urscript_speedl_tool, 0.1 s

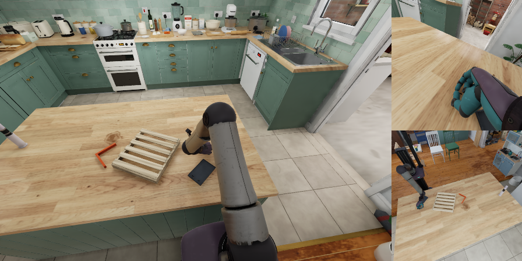R 50 794 615, -10 92 37, 95 -3 31, 0, tips 18 37 106, 19 53 108, 6 43 69, -10 40 62, -22 39 56. Base. Camera 808, 0 71 70, 100 0 0

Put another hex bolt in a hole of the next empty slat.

speedl(in_tool([-0.021, -0.178, -0.060, 0.05, 0.33, -0.07]), a=5)
rq_move(255)
set_thumb([0.000, 0.000, 0.000])
set_index([0.000, 0.000, 0.000])
set_middle([0.000, 0.000, 0.000])
set_ring([0.000, 0.000, 0.000])
set_little([0.000, 0.000, 0.000])
set_base([0.000, 0.000, 0.00])
